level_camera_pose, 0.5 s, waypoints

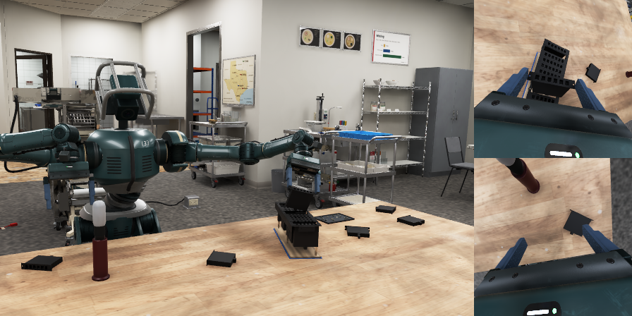R -489 320 1231, 13 97 -22, -87 0 -50, 110. L 237 301 1439, -7 73 -68, -96 -23 -15, 93. Base. Camera 502, 0 14 99, 100 -2 0
R378580558513597478413500450110 L559575610493573432404477485093 B500500500

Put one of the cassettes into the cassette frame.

L559577610493573432404477485080
